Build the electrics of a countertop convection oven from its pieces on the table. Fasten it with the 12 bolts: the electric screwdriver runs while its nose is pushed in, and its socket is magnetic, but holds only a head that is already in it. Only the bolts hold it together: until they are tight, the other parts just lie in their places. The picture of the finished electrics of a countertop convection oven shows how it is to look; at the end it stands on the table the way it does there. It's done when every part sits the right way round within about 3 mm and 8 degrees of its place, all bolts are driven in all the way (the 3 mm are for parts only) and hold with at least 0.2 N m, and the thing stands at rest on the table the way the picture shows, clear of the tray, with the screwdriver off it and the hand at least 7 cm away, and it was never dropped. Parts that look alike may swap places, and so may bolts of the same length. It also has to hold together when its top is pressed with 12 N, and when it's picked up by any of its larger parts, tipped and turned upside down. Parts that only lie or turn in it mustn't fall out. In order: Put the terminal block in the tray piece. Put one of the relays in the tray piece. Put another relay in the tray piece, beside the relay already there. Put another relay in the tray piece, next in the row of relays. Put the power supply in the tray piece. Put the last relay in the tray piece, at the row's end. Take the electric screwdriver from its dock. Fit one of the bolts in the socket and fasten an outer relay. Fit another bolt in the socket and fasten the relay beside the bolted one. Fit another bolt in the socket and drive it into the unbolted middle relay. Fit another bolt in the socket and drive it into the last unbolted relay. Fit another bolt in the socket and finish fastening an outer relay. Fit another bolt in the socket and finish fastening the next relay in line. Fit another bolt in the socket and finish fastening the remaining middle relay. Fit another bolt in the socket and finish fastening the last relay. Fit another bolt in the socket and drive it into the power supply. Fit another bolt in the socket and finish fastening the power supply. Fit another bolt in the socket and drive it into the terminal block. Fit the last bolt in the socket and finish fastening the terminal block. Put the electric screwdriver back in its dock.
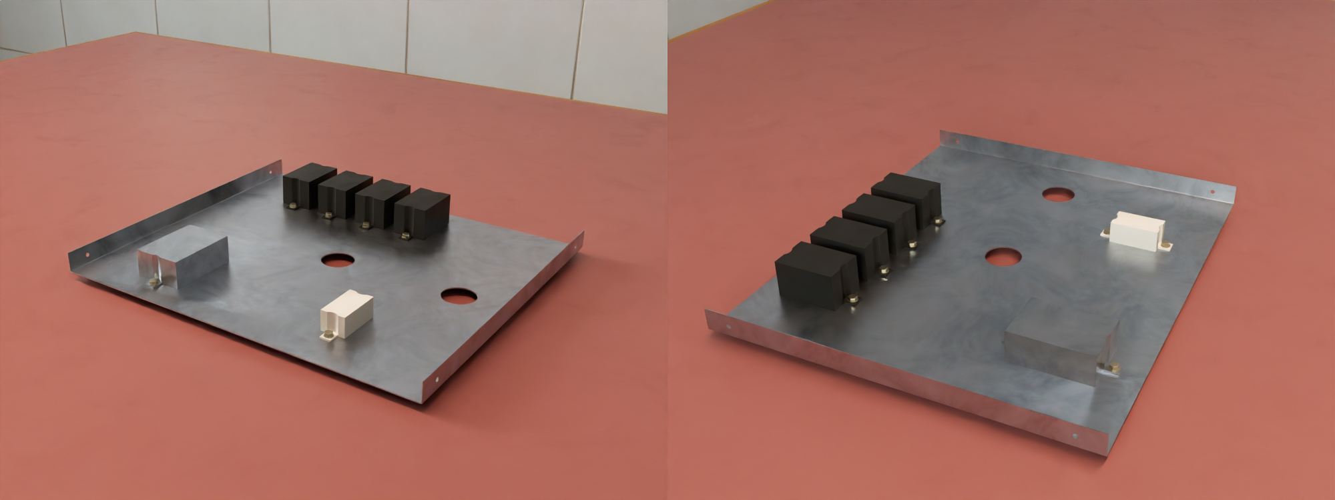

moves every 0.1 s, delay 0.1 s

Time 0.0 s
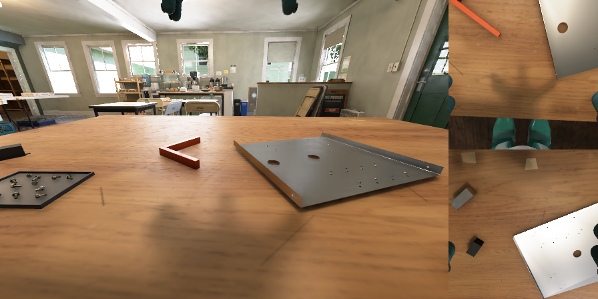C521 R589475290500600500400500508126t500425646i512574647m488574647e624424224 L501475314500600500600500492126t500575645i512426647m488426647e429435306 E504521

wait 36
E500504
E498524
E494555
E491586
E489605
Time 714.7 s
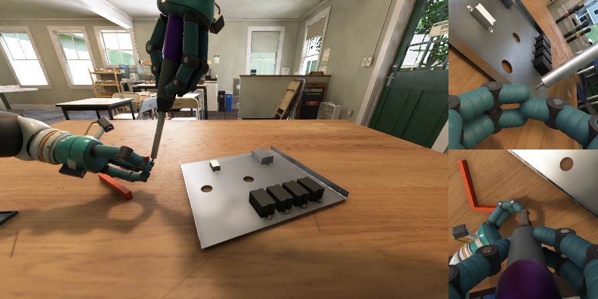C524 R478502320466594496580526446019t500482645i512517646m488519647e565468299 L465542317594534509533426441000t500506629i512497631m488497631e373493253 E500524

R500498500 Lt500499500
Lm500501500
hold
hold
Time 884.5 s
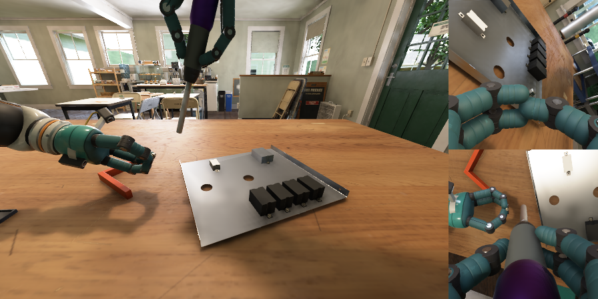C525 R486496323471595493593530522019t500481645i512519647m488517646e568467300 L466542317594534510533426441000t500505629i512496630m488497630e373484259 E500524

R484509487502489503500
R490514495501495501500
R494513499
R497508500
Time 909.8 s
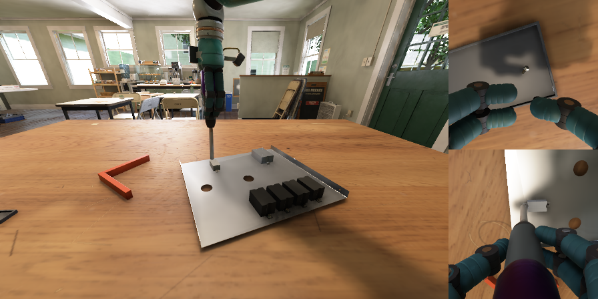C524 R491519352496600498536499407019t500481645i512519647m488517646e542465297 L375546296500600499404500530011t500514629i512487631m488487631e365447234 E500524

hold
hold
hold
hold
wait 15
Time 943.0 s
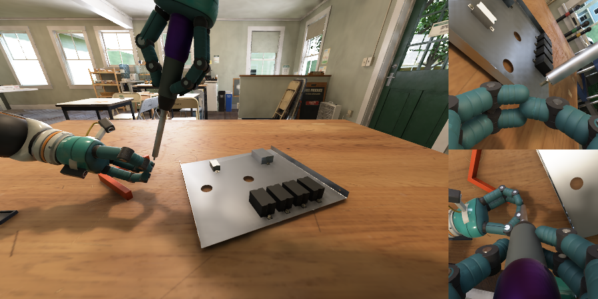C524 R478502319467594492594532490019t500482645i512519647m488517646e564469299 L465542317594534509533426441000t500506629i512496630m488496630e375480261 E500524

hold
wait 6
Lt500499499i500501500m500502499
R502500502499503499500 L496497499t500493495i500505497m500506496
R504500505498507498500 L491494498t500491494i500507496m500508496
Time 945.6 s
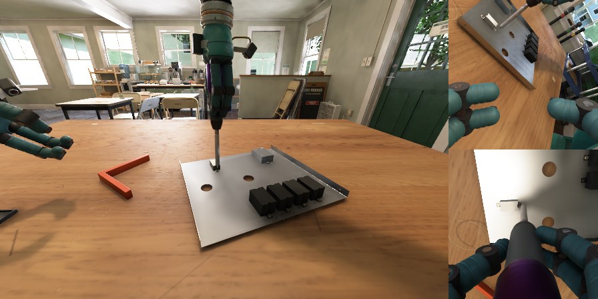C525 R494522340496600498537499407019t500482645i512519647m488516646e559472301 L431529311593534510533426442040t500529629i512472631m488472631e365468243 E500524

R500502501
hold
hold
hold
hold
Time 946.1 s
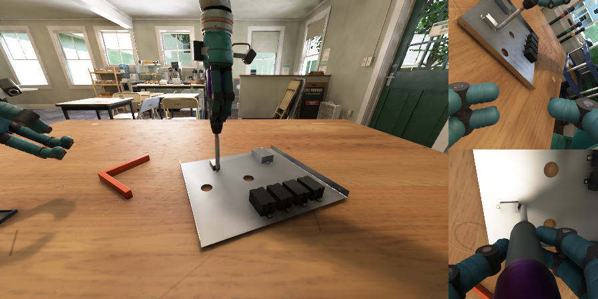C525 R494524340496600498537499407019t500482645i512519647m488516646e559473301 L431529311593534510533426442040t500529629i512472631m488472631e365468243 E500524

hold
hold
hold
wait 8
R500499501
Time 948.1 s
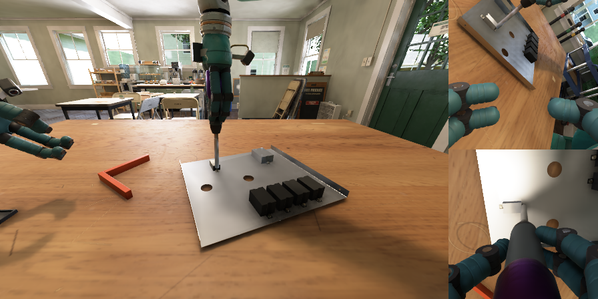C525 R494524342496600498537499407019t500482645i512519647m488517646e557473301 L431529311593534510533426442040t500529629i512472631m488472631e365468243 E500524

R500502500
R500501500
R500500500
R500500500
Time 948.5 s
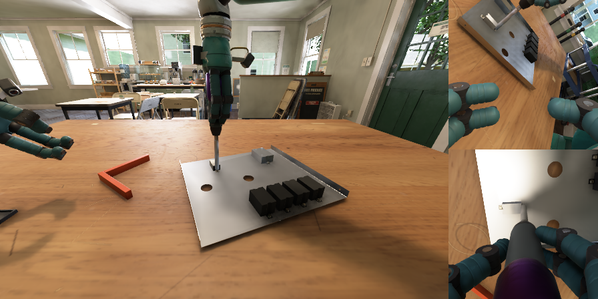C525 R494525342496600498537499407019t500482645i512519647m488517646e557474301 L431529311593534510533426442040t500529629i512472631m488472631e365468243 E500524

hold
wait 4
R501499500
R501499499
R501500499
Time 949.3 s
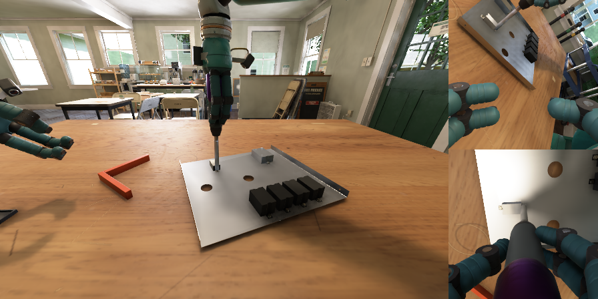C525 R494526342496600498537499407019t500482645i512519647m488517646e557474301 L431529311593534510533426442040t500529629i512472631m488472631e365468243 E500524

R500501499
R500502499
R501503499
R501504499
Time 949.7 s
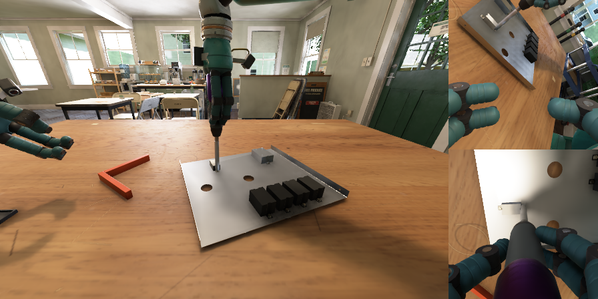C525 R494526341496600498537500407019t500482645i512519647m488516646e558474301 L431529311593534510533426442040t500529629i512472631m488472631e365468243 E500524

R500505499
R499505499
R499505499
R499504500
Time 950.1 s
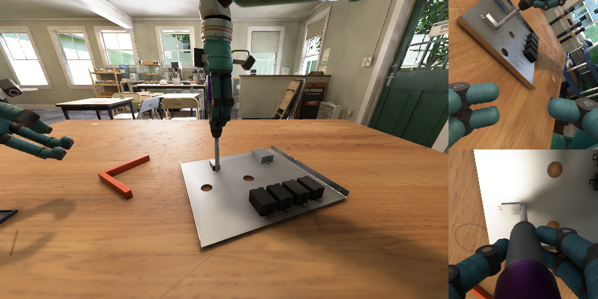C525 R494527341496600498537500407019t500482645i512519646m488516646e558474301 L431529311593534510533426442040t500529629i512472631m488472631e365468243 E500524

R499504501
hold
R500504501
R501504502
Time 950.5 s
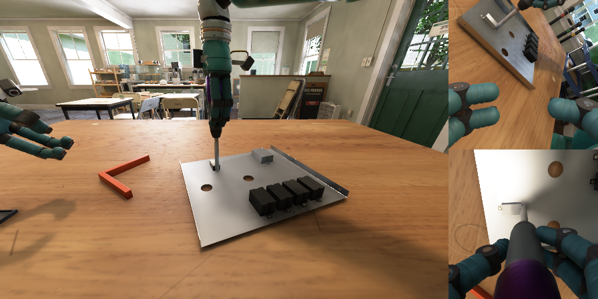C525 R494527341496600498537500407019t500482645i512519646m488516646e558474301 L431529311593534510533426442040t500529629i512472631m488472631e365468243 E500524

R502504501
R503503500
R503503499
R502504499
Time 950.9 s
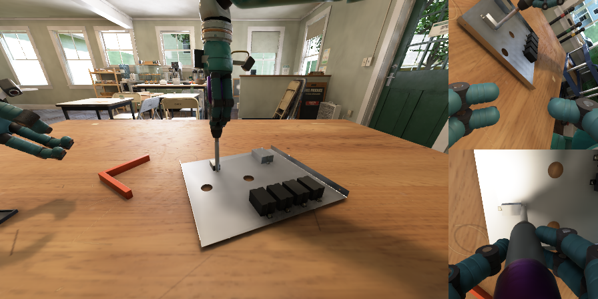C525 R494527342496600498537499407019t500482645i512519646m488516646e558475301 L431529311593534510533426442040t500529629i512472631m488472631e365468243 E500524

R501505498
hold
R500506499
R500507500
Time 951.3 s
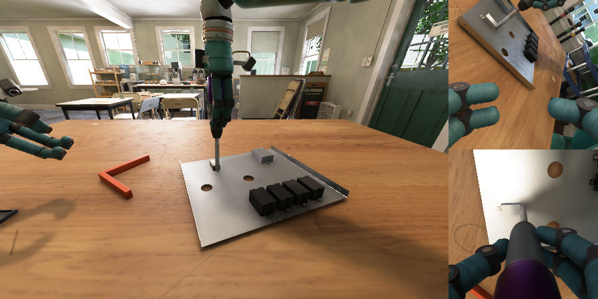C525 R494527341495600498537500407019t500482645i512519646m488516646e559475301 L431529311593534510533426442040t500529629i512472631m488472631e365468243 E500524

R499507501
R499507501
R500508500
R500509500
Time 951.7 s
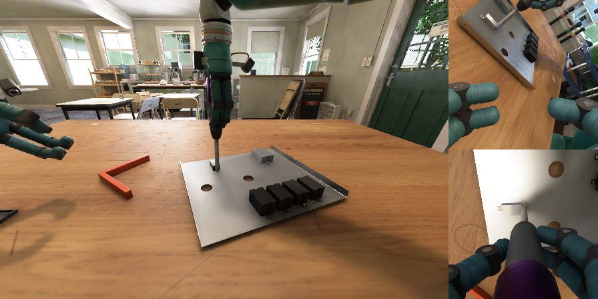C525 R494528342496600498537500407019t500482645i512519646m488516646e558475301 L431529311593534510533426441040t500529629i512472631m488472631e365468243 E500524

hold
hold
hold
hold
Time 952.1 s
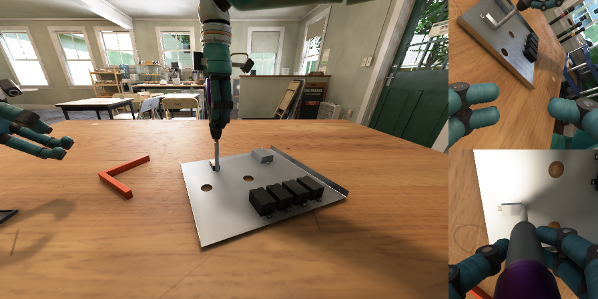C525 R494528342496600498537500407019t500482645i512519646m488516646e558475301 L431529311593534510533426442040t500529629i512472631m488472631e365468244 E500524

hold
hold
hold
hold
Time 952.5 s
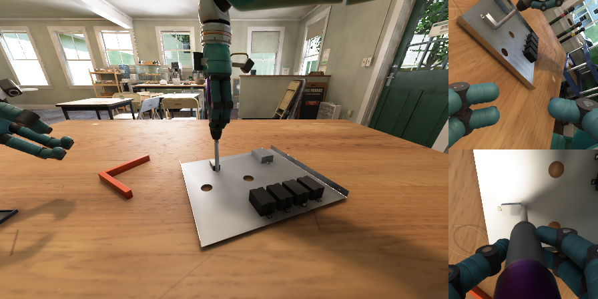C525 R494528342496600498537500407019t500482645i512519646m488516646e557475301 L431529311593534510533426442040t500529629i512472631m488472631e365468244 E500524

hold
hold
hold
hold
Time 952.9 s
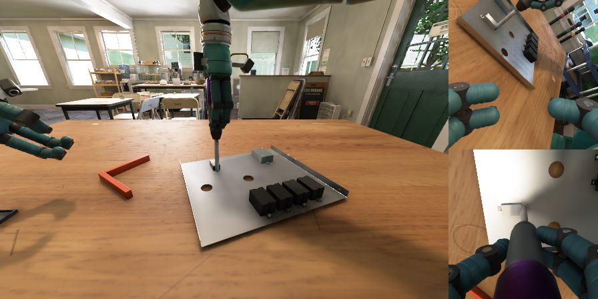C525 R494528342496600498537500407019t500482645i512519646m488516646e557475301 L431529311593534510533426441040t500529629i512472631m488472631e365468244 E500524

R501508500
hold
hold
hold
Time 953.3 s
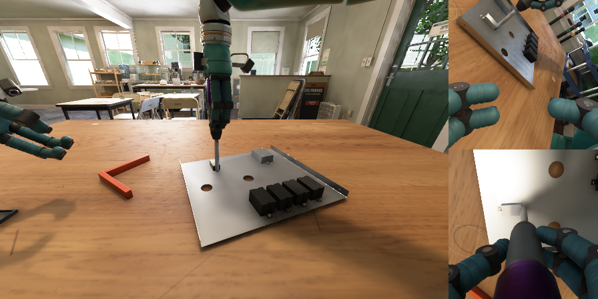C525 R494528342496600498537500407019t500482645i512519646m488516646e558475301 L431529311593534510533426441040t500529629i512472631m488472631e365468244 E500524

hold
hold
hold
hold
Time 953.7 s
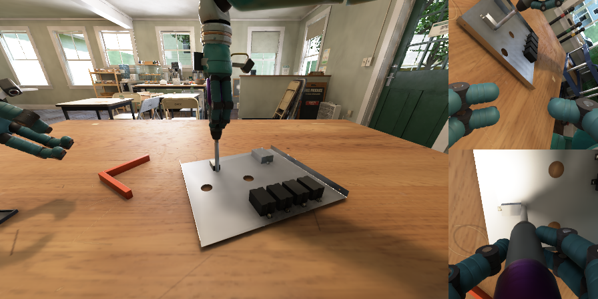C525 R494528342496600498537500407019t500482645i512519646m488516646e558475301 L431529311593534510533426441040t500529629i512472631m488472631e365468243 E500524

hold
hold
hold
hold
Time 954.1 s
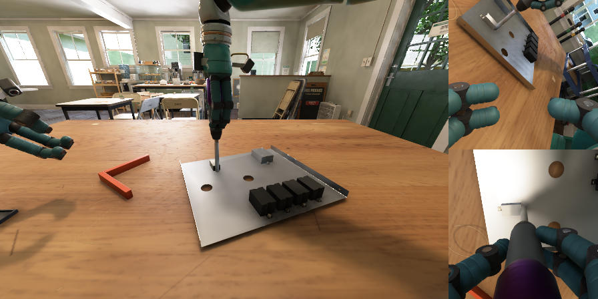C525 R494528342496600498537500407019t500482645i512519646m488516646e558475301 L431529311593534510533426441040t500529629i512472631m488472631e365468243 E500524

hold
hold
hold
hold
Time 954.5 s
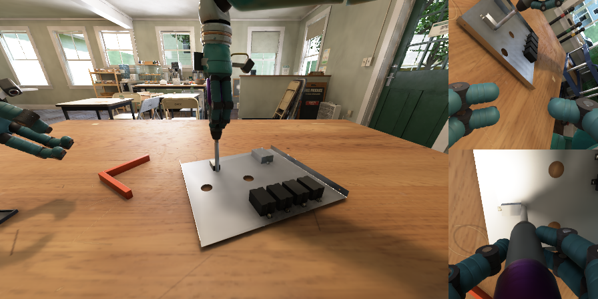C525 R494528342496600498537500407019t500482645i512519646m488516646e558475301 L431529311593534510533426441040t500529629i512472631m488472631e365468243 E500524

hold
hold
hold
hold
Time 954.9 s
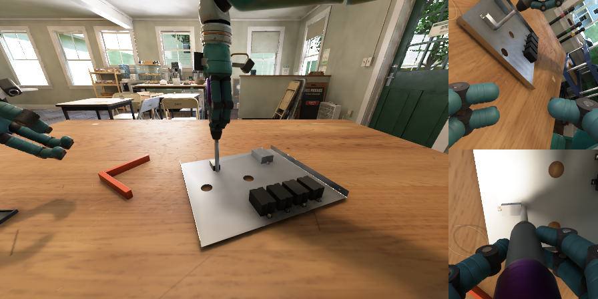C525 R494528342496600498537500407019t500482645i512519646m488516646e558475301 L431529311593534510533426441040t500529629i512472631m488472631e365468243 E500524

hold
hold
hold
hold
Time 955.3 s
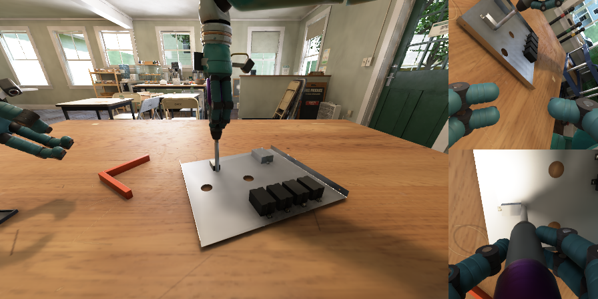C525 R494528342496600498537500407019t500482645i512519646m488516646e558475301 L431529311593534510533426441040t500529629i512472631m488472631e365468243 E500524

hold
hold
hold
hold
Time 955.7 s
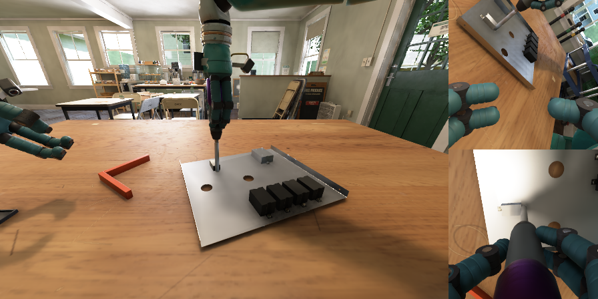C525 R494528342496600498537500407019t500482645i512519646m488516646e558475301 L431529311593534510533426441040t500529629i512472631m488472631e365468243 E500524

hold
hold
hold
hold
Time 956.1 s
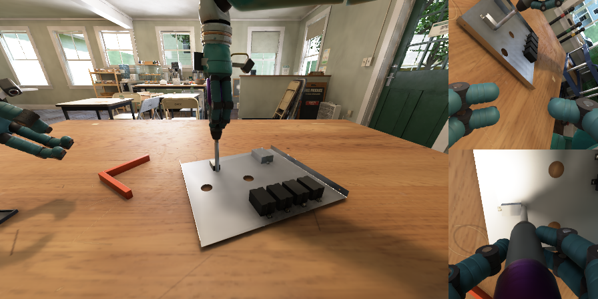C525 R494528342496600498537500407019t500482645i512519646m488516646e558475301 L431529311593534510533426441040t500529629i512472631m488472631e365468243 E500524

hold
hold
hold
hold
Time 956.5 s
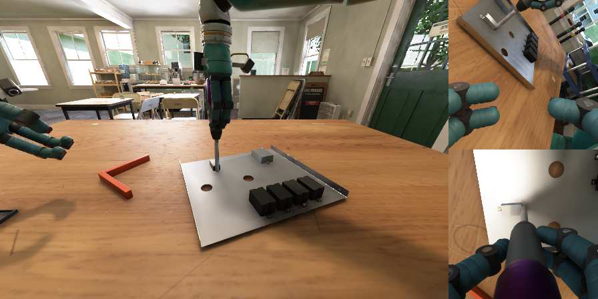C525 R494528342496600498537500407019t500482645i512519646m488516646e558475301 L431529311593534510533426441040t500529629i512472631m488472631e365468243 E500524

hold
hold
hold
hold
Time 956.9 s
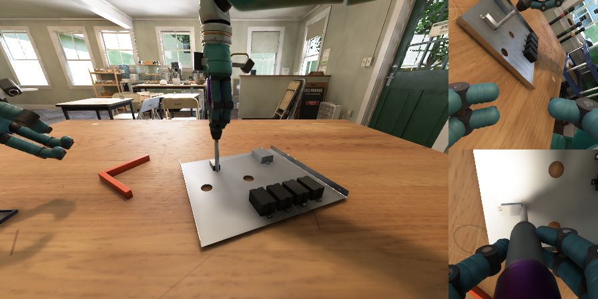C525 R494528342496600498537500407019t500482645i512519646m488516646e558475301 L431529311593534510533426441040t500529629i512472631m488472631e365468243 E500524

hold
hold
hold
hold
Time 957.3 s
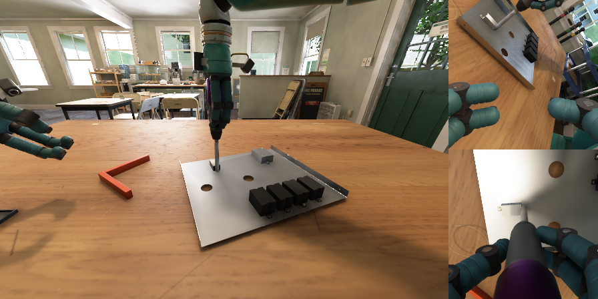C525 R494528342496600498537500407019t500482645i512519646m488516646e558475301 L431529311593534510533426441040t500529629i512472631m488472631e365468243 E500524

hold
hold
hold
hold
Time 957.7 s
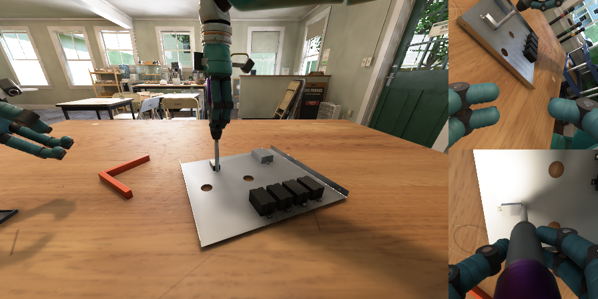C525 R494528342496600498537500407019t500482645i512519646m488516646e558475301 L431529311593534510533426441040t500529629i512472631m488472631e365468243 E500524

R501507500i500473488
R501506500
R501504500
R500501500
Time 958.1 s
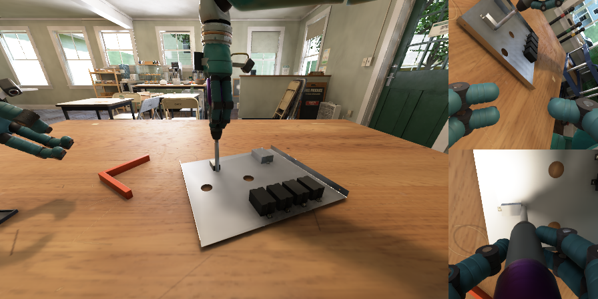C525 R494528342496600498537500407019t500482645i512519646m488516646e558475301 L431529311593534510533426441040t500529629i512472631m488472631e365468243 E500524

R500497500
R501494499
R501488499
R500478500
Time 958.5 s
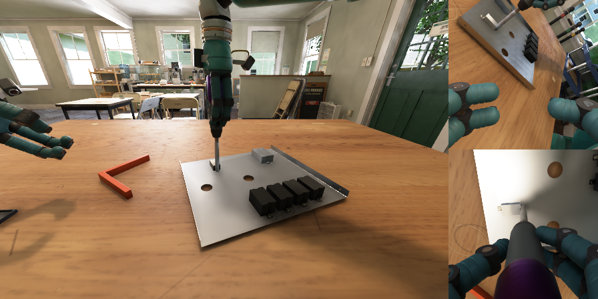C525 R494527341496600498537499407019t500482645i512519646m488516646e558474301 L431529311593534510533426442040t500529629i512472631m488472631e365468243 E500524

R499476499501500499500
R500480499501500497500
R500485499501500497500
R500491499501500497500
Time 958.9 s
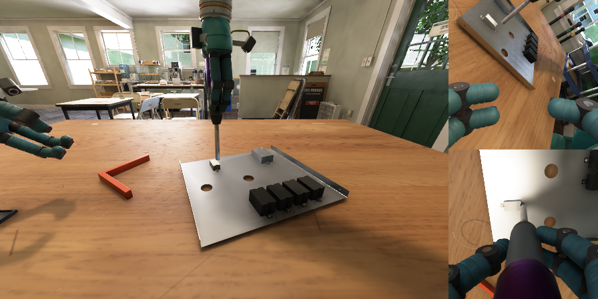C525 R494517341498600499537500407019t500482645i512519646m488516646e557469301 L431529311593534510533426441040t500529629i512472631m488472631e365468243 E500524

R499495500 L500501500
hold
R500500500
hold
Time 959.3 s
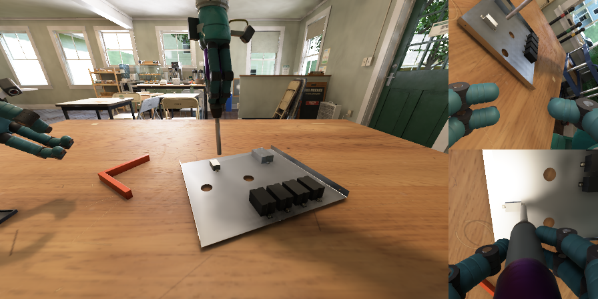C525 R494515341500600500537500407019t500482645i512519646m488516646e556467301 L431529311593534510533426442040t500529629i512472631m488472631e365468243 E500524

hold
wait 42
L500499500
L500496500
L500491500
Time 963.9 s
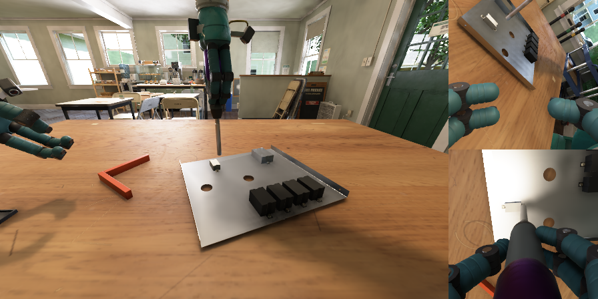C525 R494515341500600500537500407019t500482645i512519646m488516646e556467300 L431529311593534510533426442040t500529629i512472631m488472631e365468243 E500524

L500483500
L500476501
L501473501
L502476500
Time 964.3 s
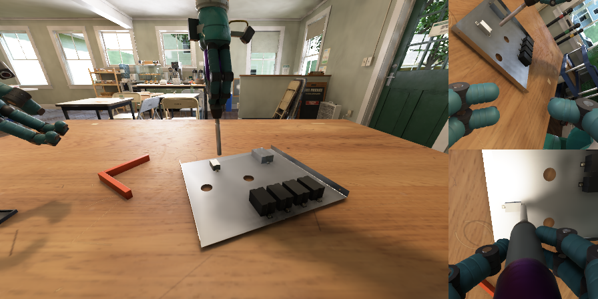C525 R494515341500600500537500407019t500482645i512519646m488516646e556467300 L432521311593534510533426442040t500529629i512472631m488472631e365465241 E500524

L501483500
L500490500
hold
L501499500
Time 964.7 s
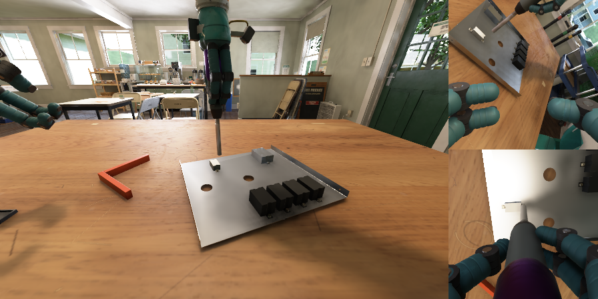C525 R494515341500600500537500407019t500482645i512519646m488516646e556467301 L432514311593534510534426442040t500529629i512472631m488472631e365461239 E500524

hold
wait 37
B500502500
B499505500
B499508500
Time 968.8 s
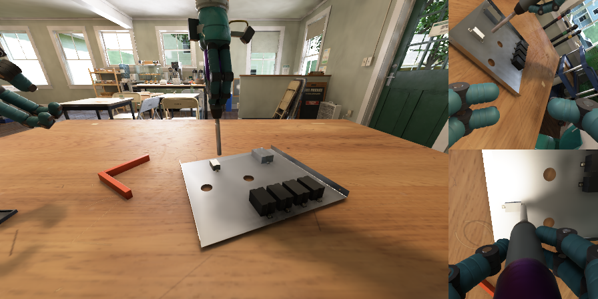C525 R494515341500600500537500407019t500482645i512519646m488516646e556467300 L432514311593534510533426442040t500529629i512472631m488472631e365461239 E500524

B499510500
B499512500
B498514500
B498517500
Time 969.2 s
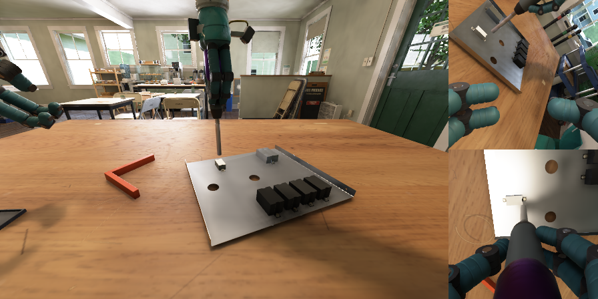C524 R492509343500600500536500407019t500482645i512519646m488516646e554461301 L430508313594534509533426441040t500529629i512472631m488472631e362455242 E500524

B498519500
B497521500
B497523500
B497525500
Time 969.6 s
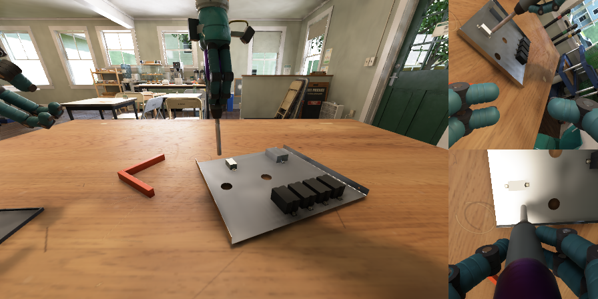C525 R495510341500600500535500406019t500482645i512519646m488516646e556462299 L432509313594534508532426441040t500529629i512472631m488472631e364456242 E500524

B497527500
B496529500
B496531500
B496532500
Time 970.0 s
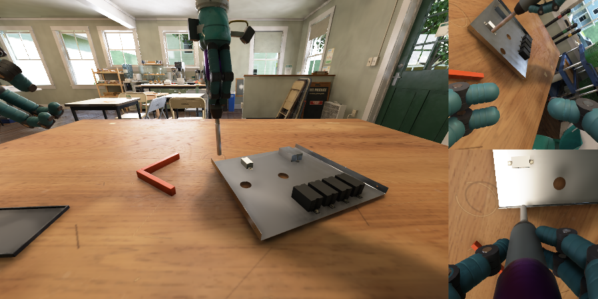C524 R496510341500600500535500407019t500482645i512519646m488516646e557462300 L434509312594534509533426441040t500529629i512472631m488472631e365456241 E500524

B496534500
B496535500
B496536500
B496537500
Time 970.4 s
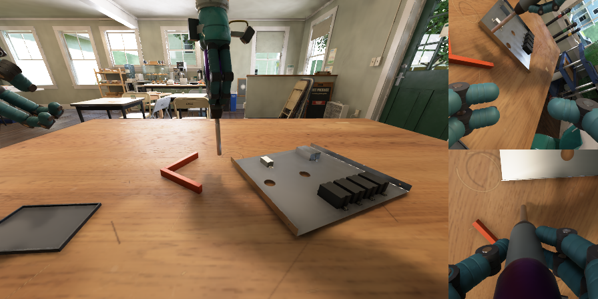C524 R492510341500600500536500407019t500482645i512519646m488516646e553462300 L429509312594534509533426441040t500529629i512472631m488472631e361456241 E500524

B495538500
B495538500
B495539500
B495540500
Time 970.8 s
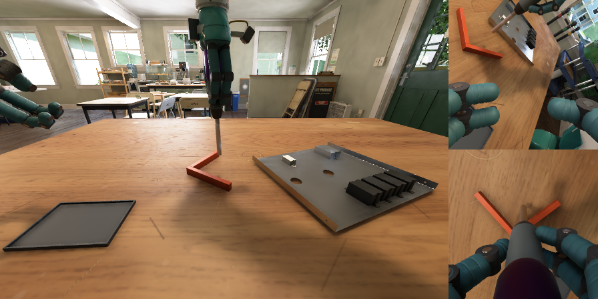C524 R492508341500600500536500407019t500482645i512519646m488516646e554460300 L430507312594534509533426441040t500529629i512472631m488472631e362454241 E500524

B495540500
B496540500
B496540500
B495540500
